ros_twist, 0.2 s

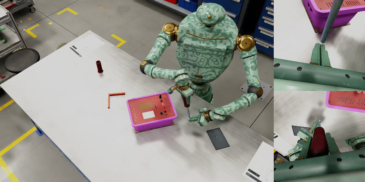R 479 -36 276, -1 22 -98, -64 -75 -16, 35. L 480 14 85, 0 -78 -63, -100 0 0, 2. Base. Camera 1463 47 1521, -60 -24 -76, -31 95 -6

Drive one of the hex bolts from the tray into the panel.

right_twist: {linear: {x: 0.003, y: 0.012, z: -0.021}, angular: {x: 0.00, y: 0.00, z: 0.00}}
right_gripper: {position: 0.022}
left_twist: {linear: {x: 0.000, y: 0.000, z: 0.000}, angular: {x: 0.00, y: 0.00, z: 0.00}}
left_gripper: {position: 0.000}
cmd_vel: {linear: {x: 0.000, y: 0.000}, angular: {z: 0.00}}
